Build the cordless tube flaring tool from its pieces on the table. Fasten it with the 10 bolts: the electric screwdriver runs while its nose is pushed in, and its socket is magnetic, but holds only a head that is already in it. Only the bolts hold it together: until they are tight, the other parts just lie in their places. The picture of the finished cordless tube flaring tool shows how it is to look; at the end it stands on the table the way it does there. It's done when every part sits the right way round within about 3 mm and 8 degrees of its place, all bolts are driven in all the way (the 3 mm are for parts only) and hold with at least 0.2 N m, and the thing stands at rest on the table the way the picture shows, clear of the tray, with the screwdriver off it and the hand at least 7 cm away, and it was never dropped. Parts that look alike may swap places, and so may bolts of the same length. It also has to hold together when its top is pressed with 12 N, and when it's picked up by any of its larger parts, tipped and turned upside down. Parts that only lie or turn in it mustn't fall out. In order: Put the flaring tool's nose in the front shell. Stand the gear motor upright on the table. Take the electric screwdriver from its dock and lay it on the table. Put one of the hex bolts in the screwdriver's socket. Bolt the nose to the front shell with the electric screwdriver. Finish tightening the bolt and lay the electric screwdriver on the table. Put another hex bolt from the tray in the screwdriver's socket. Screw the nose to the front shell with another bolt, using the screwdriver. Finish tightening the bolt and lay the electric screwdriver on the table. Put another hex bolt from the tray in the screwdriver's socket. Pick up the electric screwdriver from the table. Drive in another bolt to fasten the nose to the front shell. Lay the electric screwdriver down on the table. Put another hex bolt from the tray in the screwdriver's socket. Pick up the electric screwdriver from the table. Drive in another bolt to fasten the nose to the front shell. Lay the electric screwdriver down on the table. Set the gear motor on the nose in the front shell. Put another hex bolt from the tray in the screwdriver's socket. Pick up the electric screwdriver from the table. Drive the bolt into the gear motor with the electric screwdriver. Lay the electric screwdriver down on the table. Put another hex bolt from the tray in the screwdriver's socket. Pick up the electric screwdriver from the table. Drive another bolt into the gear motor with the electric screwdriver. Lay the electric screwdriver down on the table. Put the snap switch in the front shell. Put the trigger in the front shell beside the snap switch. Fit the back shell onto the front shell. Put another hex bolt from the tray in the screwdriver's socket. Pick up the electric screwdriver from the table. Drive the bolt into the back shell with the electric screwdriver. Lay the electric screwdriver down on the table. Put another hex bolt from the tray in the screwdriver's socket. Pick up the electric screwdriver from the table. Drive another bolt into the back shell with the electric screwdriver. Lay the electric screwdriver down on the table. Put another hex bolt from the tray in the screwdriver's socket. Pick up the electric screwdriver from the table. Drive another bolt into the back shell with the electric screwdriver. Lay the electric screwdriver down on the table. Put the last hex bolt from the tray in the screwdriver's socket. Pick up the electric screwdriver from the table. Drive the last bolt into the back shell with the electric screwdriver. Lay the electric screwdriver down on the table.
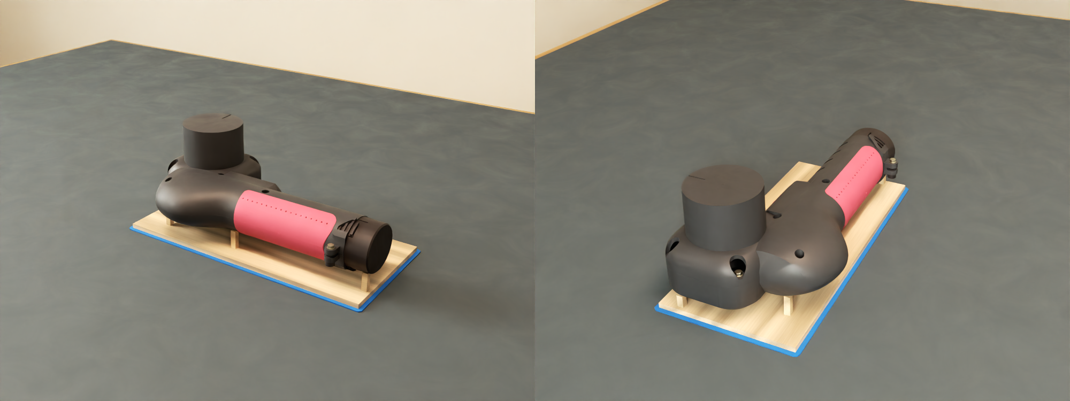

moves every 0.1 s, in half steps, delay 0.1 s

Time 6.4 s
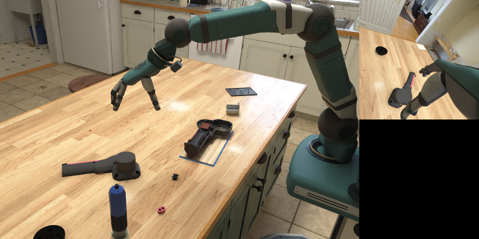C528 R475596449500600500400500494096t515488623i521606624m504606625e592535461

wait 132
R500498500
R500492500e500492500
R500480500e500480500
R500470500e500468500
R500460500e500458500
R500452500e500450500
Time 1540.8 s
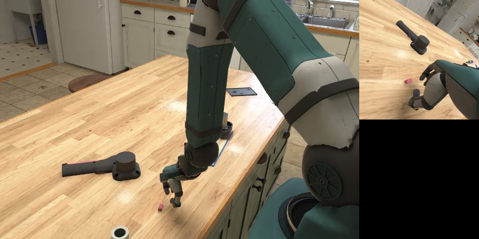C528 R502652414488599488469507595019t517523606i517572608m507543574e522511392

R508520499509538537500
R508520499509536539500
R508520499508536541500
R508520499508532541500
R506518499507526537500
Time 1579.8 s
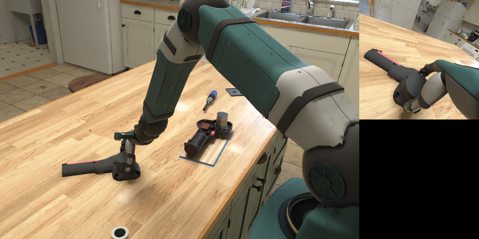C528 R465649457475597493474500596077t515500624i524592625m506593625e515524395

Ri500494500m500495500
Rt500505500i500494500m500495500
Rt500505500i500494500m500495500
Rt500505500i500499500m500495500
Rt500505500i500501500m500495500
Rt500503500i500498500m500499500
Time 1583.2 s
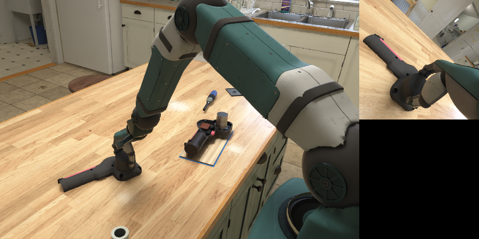C528 R464648457504600505435499576054t516512624i525581625m506582626e513523394

R498500498511476487500
R498500496511478489500t498519498
R498500496513478489500
R500500496513478489500
R500500498515478489500
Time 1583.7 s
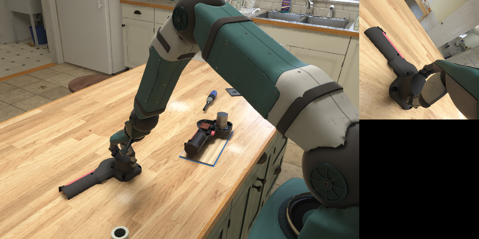C528 R464648456513597519420499560054t516512625i525581625m506582626e512523393

R498500498515478491500
R498500498513482491500
R500502496509486493500
R500504498507490495500
R500506498504494496500t499513498i499493499m500493498
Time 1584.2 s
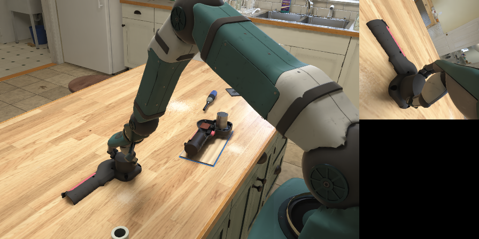C528 R464648456516594530412499548054t516512625i525581625m506582626e512523392

R500504500502496498500t500504500i500498500m500498500
Rt500499500i500501500m500501500
Rt501495500i500505500m500506500
Rt500489500i500511500m500512500
Rt500484500i500515500m500514500
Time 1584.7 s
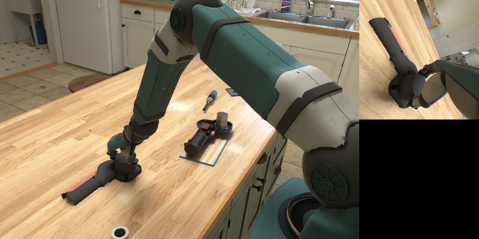C528 R464649456516594531411500546060t516510625i524584625m506585626e511523392

Rt499489500i499511500
Ri499505500m500504500
hold
Ri500499500
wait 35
R500500500498504502500
R500500502491512505500
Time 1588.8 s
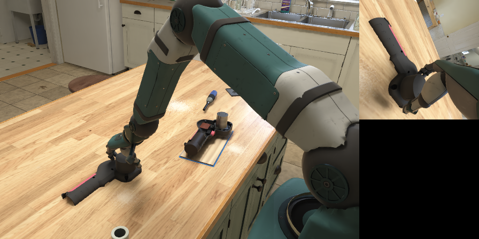C528 R464649456516594531411500547084t515497625i524596625m506596626e511523392

R502498504485522511500
R502498504479532514500
R502498504476538518500
R501500506476540520500
R504500504478540522500
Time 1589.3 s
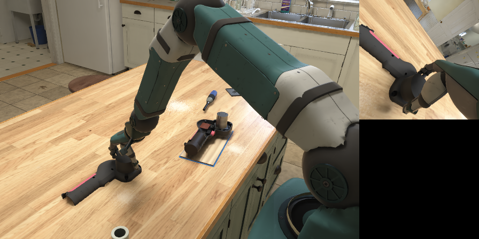C528 R464649457508599510428499570084t515497625i524596625m506596626e513524394

R504500502480540522500
R504500502482540522500
R506500503484540525500
R506502501488536525500
R506502501490530521500
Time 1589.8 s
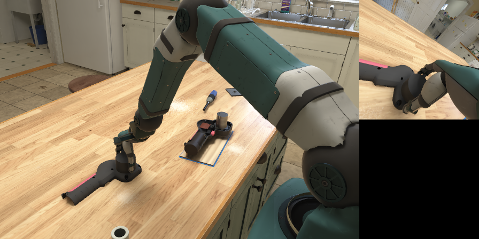C528 R464649456490599495455500589084t515497625i524596625m506596626e514524394

R504502502493524515500
R502502502495516512500
R502500500497510508500t500504500i500495500m500496500
R502500500
Rt500504500i500495500m500496500
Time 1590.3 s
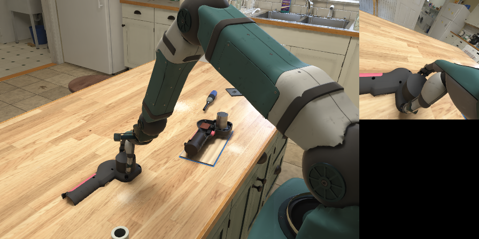C528 R465649456478597493471500596080t515499625i524593625m506594626e515524395

Rt500504500i500495500m500495500
Rt500504500i500495500
Rt500504500i500495500m500495500
Rt500504500i500495500m500495500
Rt500504500i500495500m500495500
Rt500504500i500495500m500495500
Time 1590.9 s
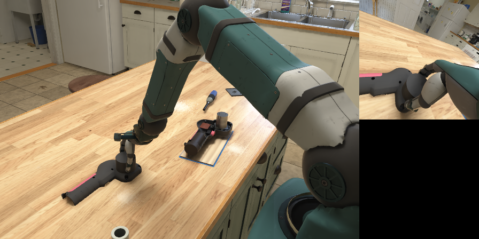C528 R465649457478597493470500596063t515506625i524584625m506585626e515524395

Rt500504500i500501500m500495500
Rt500499500m500499500
Rt500505500i500497500m500497499
Rt500513499i499492499m500494498
Rt501519498i499489499m500491498
hold
Rt501518498i499488499m500490499
Rt501518498
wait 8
R498496500500496496500
R496492500503490494500
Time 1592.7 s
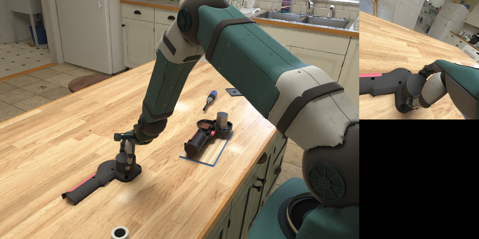C528 R465649457478597493470500595053t515512624i524580625m506580625e515524395

R496492500505484490500t501519498i499489499m500489498
R496496500507480487500t501519497
R496498500507478485500
R496498498505476484500t500520497i500490499
R496496498507476485500
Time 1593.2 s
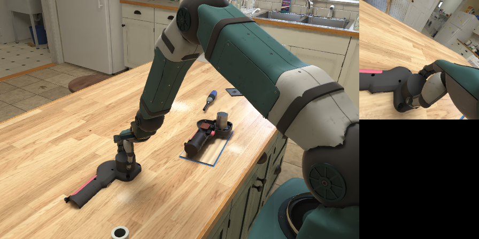C528 R464648457490599495456499590052t516512624i523579625m506579626e514524395

R496498498509476487500
R498498498509476487500t499519497
R498498498509476487500
R498498498509480489500
R498500498507484491500
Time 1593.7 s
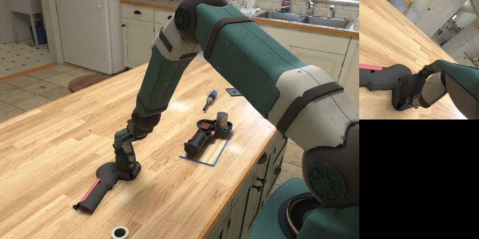C528 R464648457502600503438499578052t516512624i524579625m506579626e514523394

R500504500505488492500
R500508502t499514498i499492499m500492498
R500506500502496498500t500505500i500497500m500497500
Rt500499500i500501500m500501500
Rt500497500i500504500m500504500
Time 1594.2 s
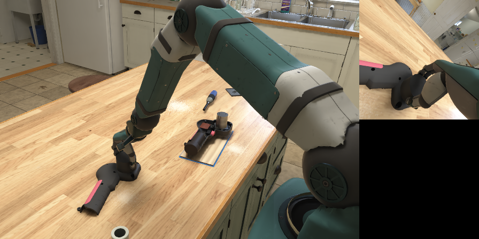C528 R464649457506600506432499574053t516511624i524579625m506579626e513524394

Rt500496500i500505500m500506500
Rt500485499i500518499m500518499
Rt499487500i500515500m501515499
Rt499492500i499510500m501510499
hold
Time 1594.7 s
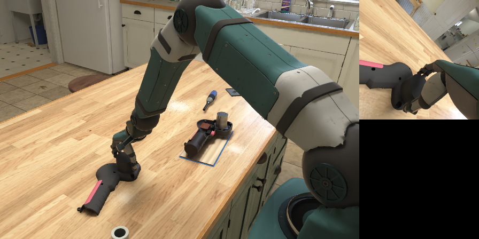C528 R464649457506600506432500574085t515496624i524597625m506597625e513524394

hold
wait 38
R500500500498502502500
R502500502493516509500
R506500503486532519500
R508502503484536521500
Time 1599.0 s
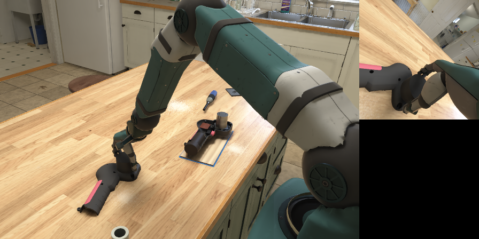C528 R464649457502600503438499578085t515497624i523597626m506597625e513524394

R506502501488528517500t500505500i500496500m500495500
R504502500493516509500
R502500500t500505500i500496500m500495500
Rt500505500i500496500m500495500
Rt500505500i500496500m500495500
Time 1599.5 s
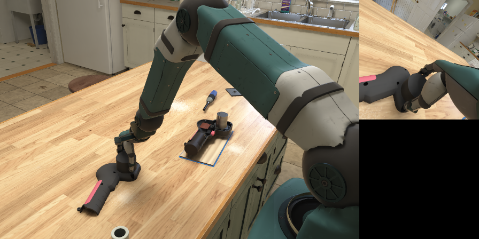C528 R465649457492600496453500588073t515503624i523592626m506591625e514524395

Rt500505500i500496500m500495500
Rt500504500i500496500m500495500
Rt500504500i500496500m500495500
Rt500504500i500496500m500495500
Rt500499500i500496500m500499500
Ri500496500
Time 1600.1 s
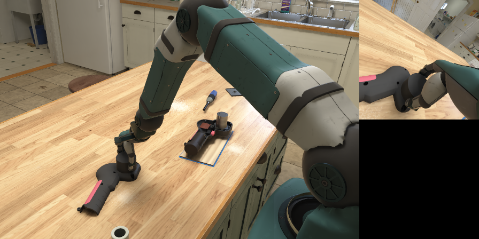C528 R465649457492600496453500588062t515507624i523583626m506584625e514524395

Rt500503500i500499500m500499500
Rt500511500i500497500m500495500
Rt501518499i500494500m500492499
Rt501519498i500492499m500491498
Rt501519498i499490499m500489498
Rt501518497i499489499m500489498
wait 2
Ri499491499
hold
R500498498t500519497i499491499m500489498
R500494498502496496500
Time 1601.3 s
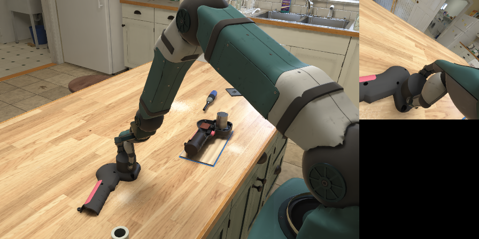C528 R465649457492600496452500588053t516513624i524580625m506581625e514524395

R500492498505490494500
R498494498507484491500t500519498
R498496498507480489500
R496496498507480489500
R496498498509480489500
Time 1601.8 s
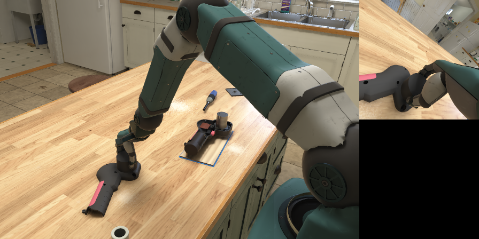C528 R465648457499600500444500583052t516513624i523580625m506581625e514523394

R496498498509478489500
R496500498509478489500
R496498498509480489500
R498500498511480491500t499519497
R498500498513480491500
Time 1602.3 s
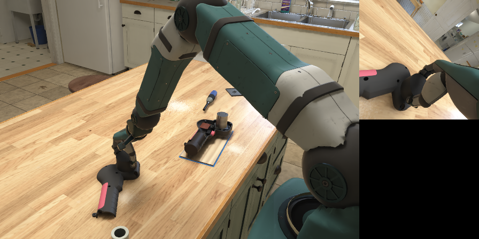C528 R465648457508599508430500571052t516513624i523580625m506581625e513523394

R498500496511480491500
R496500498509484491500
R498500498507486495500
R500504500504490496500t498519497
R500506500504494498500t499511499i500494500m500493499
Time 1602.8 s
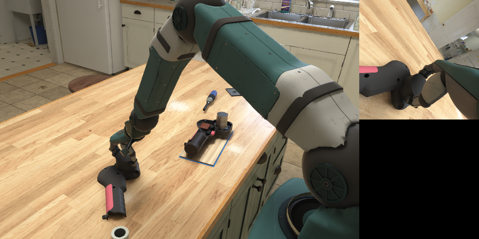C528 R464648457513597519420500559052t516513624i523580625m506580626e512523393

R500504500t500502500i500499500m500499500
Rt500498500i500502500m500502500
Rt500496500i500504500m500504500
Rt500493500i500508500m500508500
Rt500485500i500514500m500514500
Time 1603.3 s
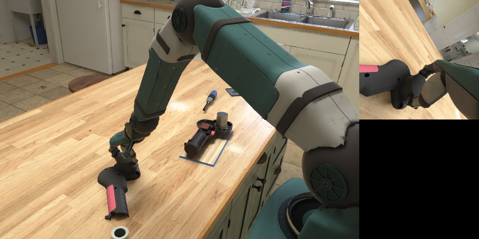C528 R464649457514597520419499558058t516510625i523584625m506583626e512524393

Rt499488500
hold
hold
hold
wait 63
R502500500496504502500
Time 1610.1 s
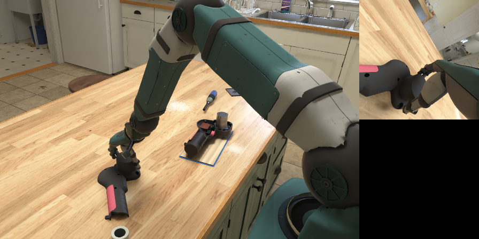C528 R464648457514597520418499558085t515497625i523596625m506596626e512523393

R502500502489518509500
R502500504483530515500
R504500504480536518500
R504500504482536518500
R504500502487528515500
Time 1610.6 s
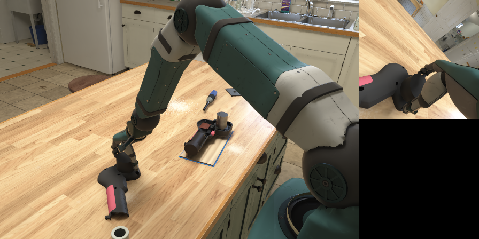C528 R465649457504600505435499576085t515497625i523596625m506596626e513524394

R502502502491520509500t500504500i500495500m500496500
R502500500495510506500
Rt500504500i500495500m500496500
Rt500504500i500495500m500496500
Rt500504500i500495500m500496500
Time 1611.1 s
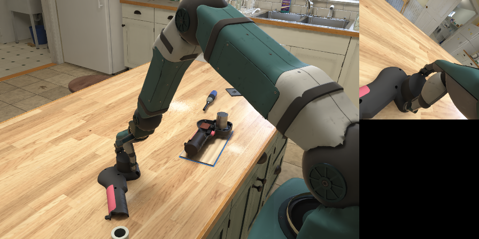C528 R465649457500600500442500582074t515502625i523590625m506592626e514524394

Rt500504500i500495500m500495500
Rt500504500i500495500m500495500
Rt500504500i500495500m500495500
Rt500504500i501500500m500495500
Rt500504500i500501500m500495500
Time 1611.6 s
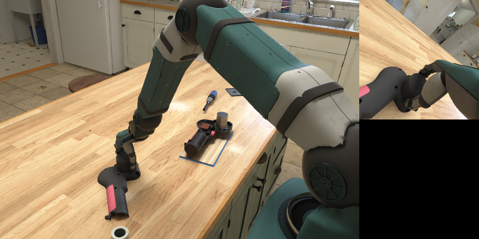C528 R465649457500600500442500582062t515507625i524584625m506585626e514524394

Rt500504500m500500499
Rt500501500i500499500m500499499
Rt500511500i500493500m500493499
Rt501520498i499488499m500488498
R500500500t501526496i499486499m500485497
Rm500487497
Rt502526495i499486498m500485497
hold
hold
R500500500t502527495i499486499m500485497
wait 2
Ri498486498
hold
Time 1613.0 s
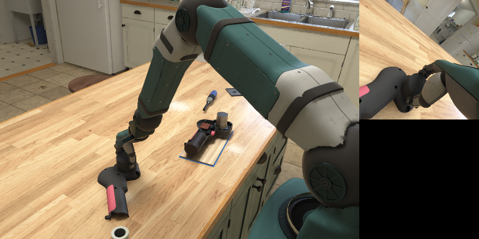C528 R465649457500600501442499582052t515513625i524580626m506581625e514524394

hold
R500484500
R500466500
R500460502
R498466500
R498480500
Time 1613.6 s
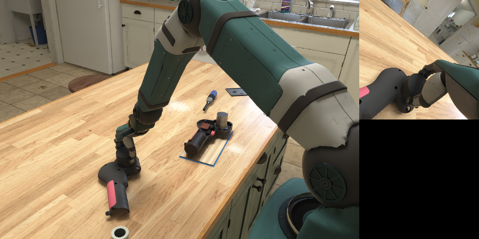C528 R465643457500600501442499582052t515513625i524580625m506580625e515520393

R498490498498500500500
hold
hold
R498500500
hold
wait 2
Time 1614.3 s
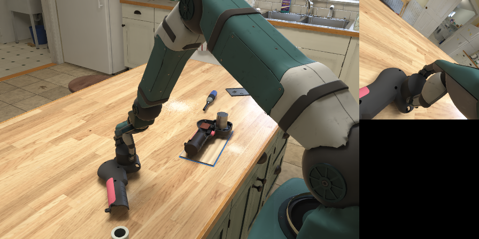C528 R465641457500600500442500582052t515513625i524580625m506580625e515518392

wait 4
R506486503
R515468509500504500500
R532456525500508500500
R549454540498514502500
R561458554498516502500
R567464560498518502500
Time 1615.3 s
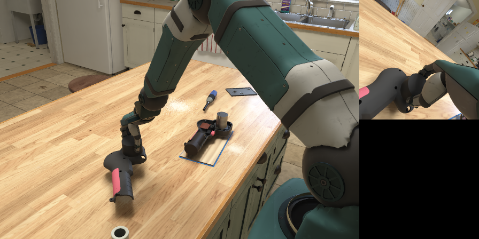C528 R473633463499600500448500586052t515513625i524580625m506580625e522512393

R571472563498520502500m500485496
R575480563498520502500
R577482563500518502500
R577480563500518502500
R577480563500518502500
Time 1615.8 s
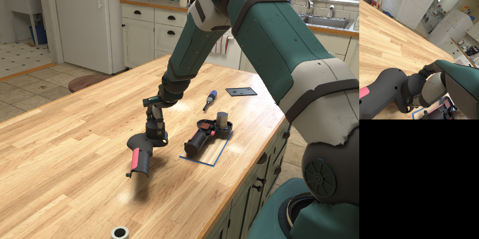C528 R489627478498600499462500593052t515513625i524580625m506580625e530512396

R575482565500518502500
R577480565500518502500
R578478565500518502500
R581478563500518502500
R583480564500516500500
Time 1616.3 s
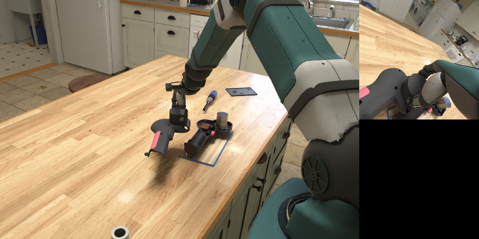C528 R508622494496600499478500598052t515513625i524580625m506580625e539514401

R583480562500516500500
R581478561500516502500
R581478559500516502500
R581480557500516502500t501527495
R581484557500516502500
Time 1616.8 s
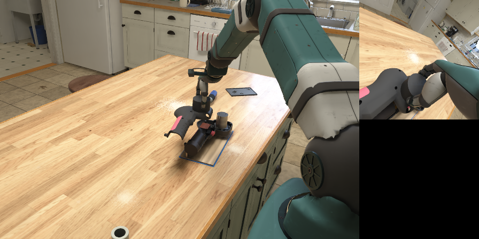C528 R529617510495600499493500600052t515513625i524580625m506580625e549520406

R581486557500516502500
R570500548502512502500t502527495
R551518537502508500500
R532530523500506500500
R521530514t503527495
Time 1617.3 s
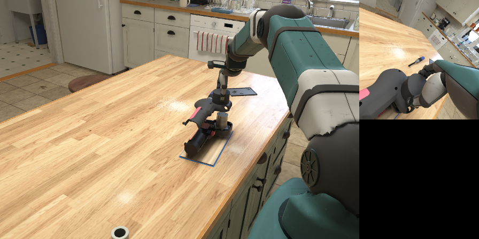C528 R547616523494600500504500600052t514513624i524580625m506580625e556532412

R511520507
hold
R500500500502500500500
hold
hold
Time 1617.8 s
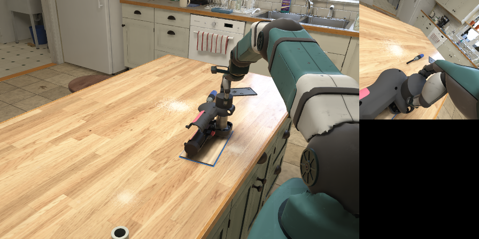C528 R551621525494600500506500600052t515513624i524580625m506580625e558537413

hold
hold
hold
hold
hold
hold
hold
hold
hold
hold
hold
hold
hold
Rt503527495
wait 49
R498506500
R498516502
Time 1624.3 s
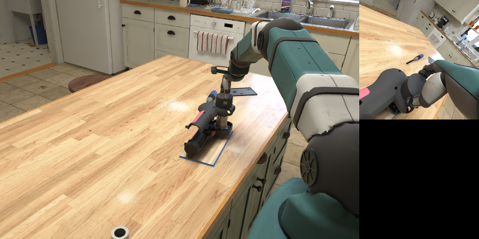C528 R551621525494600500506500600052t515513625i524580625m506580625e558537413

R498530502
R498540502
R500544502
R500542502
R500532500
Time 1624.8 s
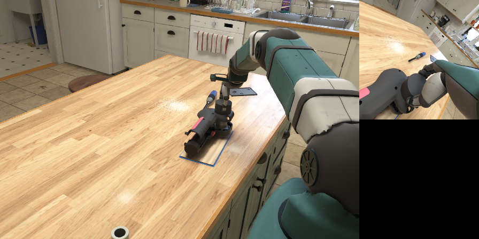C528 R551629525494600500506500600052t515513625i524580625m506580625e558543414

R500518500
R500508500
hold
hold
hold
